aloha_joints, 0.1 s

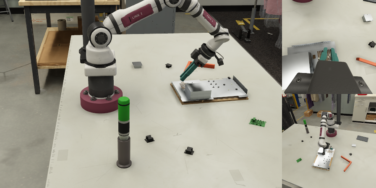R joints -9 59 74 -137 -97 40, 357 113 812, -56 16 -81, 17 98 7, 12. Camera 1 -1324 1496, 11 88 -47, 99 -11 2
[-0.151, 1.031, 1.289, -2.385, -1.691, 0.701, 0.15]

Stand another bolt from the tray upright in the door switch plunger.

[-0.115, 0.986, 1.402, -2.299, -1.587, 0.649, 0.15]
